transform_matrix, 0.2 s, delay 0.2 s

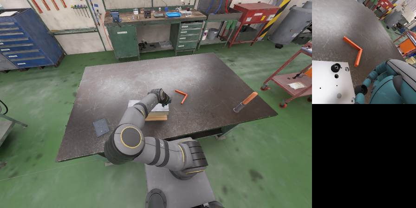R 423 -12 953, 0 4 -100, 49 -87 -3, 6, tips 14 26 90, 15 52 91, 5 36 58. Base. Camera 11 145 1550, 58 -12 -80, -20 -98 0
matrix: 0.872 0.490 -0.001 0.423 0.490 -0.871 0.036 -0.012 0.017 -0.032 -0.999 0.953; gripper: 0.006; thumb: 0.014 0.026 0.090; index: 0.015 0.052 0.091; middle: 0.005 0.036 0.058
base: 0.000 0.000 0.000

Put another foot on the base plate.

matrix: 0.863 0.505 -0.008 0.414 0.505 -0.863 0.001 -0.002 -0.006 -0.005 -1.000 0.927; gripper: 0.004; thumb: 0.015 0.027 0.090; index: 0.015 0.051 0.091
